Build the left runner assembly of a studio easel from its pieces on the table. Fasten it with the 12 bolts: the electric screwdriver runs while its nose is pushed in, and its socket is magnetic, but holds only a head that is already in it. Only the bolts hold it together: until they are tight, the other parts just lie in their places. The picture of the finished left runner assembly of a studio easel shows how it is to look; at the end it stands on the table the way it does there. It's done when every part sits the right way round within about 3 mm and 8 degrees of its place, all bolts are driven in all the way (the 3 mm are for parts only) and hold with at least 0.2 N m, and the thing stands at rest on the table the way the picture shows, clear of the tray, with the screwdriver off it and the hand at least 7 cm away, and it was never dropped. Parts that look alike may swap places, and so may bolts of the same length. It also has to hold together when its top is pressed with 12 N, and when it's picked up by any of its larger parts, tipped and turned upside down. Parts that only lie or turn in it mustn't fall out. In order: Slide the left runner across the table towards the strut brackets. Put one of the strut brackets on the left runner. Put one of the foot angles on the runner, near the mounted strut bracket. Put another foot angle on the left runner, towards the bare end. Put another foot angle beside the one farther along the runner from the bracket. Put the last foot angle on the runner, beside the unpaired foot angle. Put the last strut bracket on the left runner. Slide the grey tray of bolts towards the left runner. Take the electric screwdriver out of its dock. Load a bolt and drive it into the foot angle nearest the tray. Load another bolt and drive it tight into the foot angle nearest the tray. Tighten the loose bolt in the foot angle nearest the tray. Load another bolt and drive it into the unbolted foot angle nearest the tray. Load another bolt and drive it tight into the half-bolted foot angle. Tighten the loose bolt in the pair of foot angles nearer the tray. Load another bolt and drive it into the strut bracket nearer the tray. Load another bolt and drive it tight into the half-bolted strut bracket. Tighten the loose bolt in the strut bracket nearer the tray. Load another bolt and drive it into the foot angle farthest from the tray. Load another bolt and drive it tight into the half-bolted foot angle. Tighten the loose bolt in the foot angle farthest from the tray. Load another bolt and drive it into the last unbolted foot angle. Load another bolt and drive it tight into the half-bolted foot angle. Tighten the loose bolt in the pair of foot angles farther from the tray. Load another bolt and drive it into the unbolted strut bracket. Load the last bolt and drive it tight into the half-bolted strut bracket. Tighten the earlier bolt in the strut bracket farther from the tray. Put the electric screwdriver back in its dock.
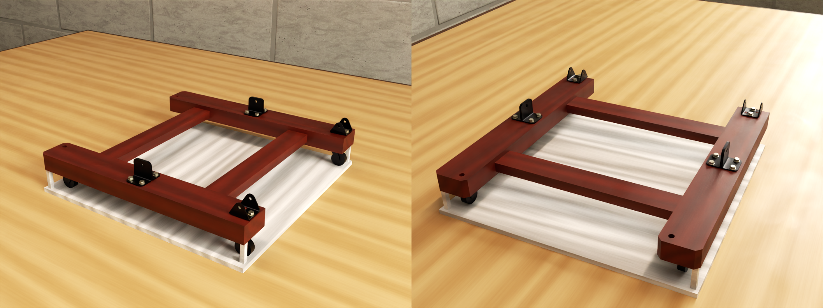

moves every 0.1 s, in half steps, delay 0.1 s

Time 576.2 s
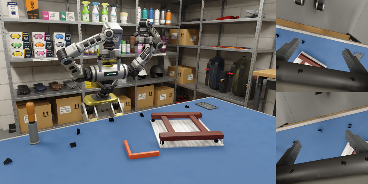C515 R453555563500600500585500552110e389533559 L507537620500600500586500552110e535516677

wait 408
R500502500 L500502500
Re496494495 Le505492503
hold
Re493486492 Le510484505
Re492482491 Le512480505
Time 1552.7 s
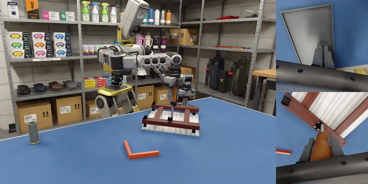C515 R543585514500600500579500561035e471536519 L583628610500600500401500487001e561589677

R502508499
hold
R502508499
hold
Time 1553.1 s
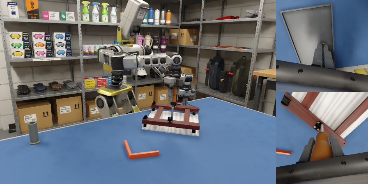C515 R543585514500600500579500561035e472536520 L583628610500600500401500487001e561589677

hold
hold
hold
hold
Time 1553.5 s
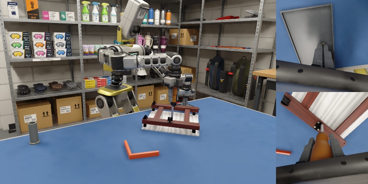C515 R543586514500600500579500561035e472536520 L583628610500600500401500487001e561589677

hold
hold
hold
R500508500
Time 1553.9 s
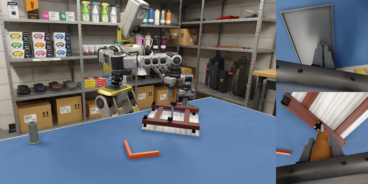C515 R543586514500600500579500561035e472536520 L583628610500600500401500487001e561589677

R500510500
R500512500
R500512500
R499512498
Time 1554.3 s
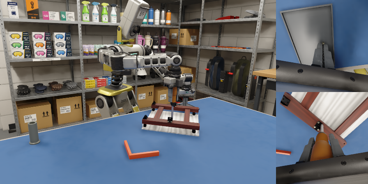C515 R543586514500600500579500561035e471536519 L583628610500600500401500487001e561589677

R500512497
hold
hold
hold
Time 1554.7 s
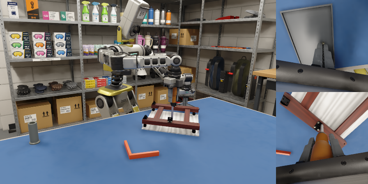C515 R543586514500600501579499561035e471536519 L583628610500600500401500487001e561589677

R502512499
hold
hold
hold
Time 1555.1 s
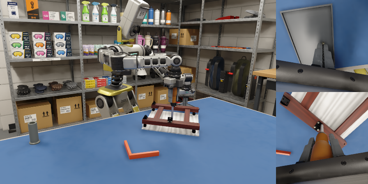C515 R543586514500600500579500561035e472536519 L583628610500600500401500487001e561589677

hold
hold
hold
R502512499
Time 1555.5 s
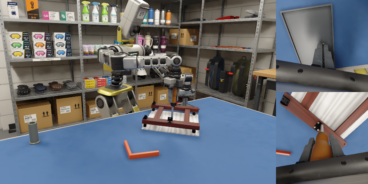C515 R543587514500600500579500561035e472536519 L583628610500600500401500487001e561589677

hold
hold
R499512498
hold
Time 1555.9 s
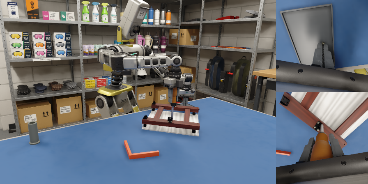C515 R543587514500600500579500561035e472536520 L583628610500600500401500487001e561589677

hold
R500512500
hold
hold
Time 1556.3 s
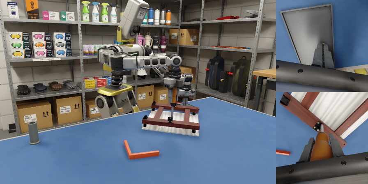C515 R543587514500600500579500562035e471536519 L583628610500600500401500487001e561589677

hold
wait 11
R502506499
R502500499
R502494499
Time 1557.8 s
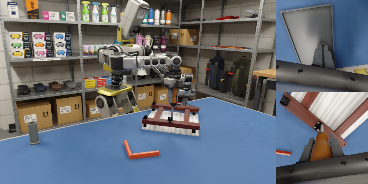C515 R543587514500600500579500561035e471536519 L583628610500600500401500487001e561589677

R500490500
R497486500
R493480501
R486486505
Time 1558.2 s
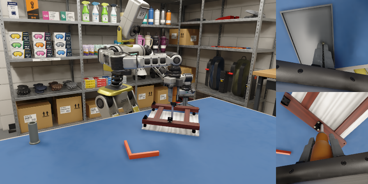C515 R543585514500600500579500561035e471536519 L583628610500600500401500487001e561589677

R482498507
R486502505
R490504504
R494508502
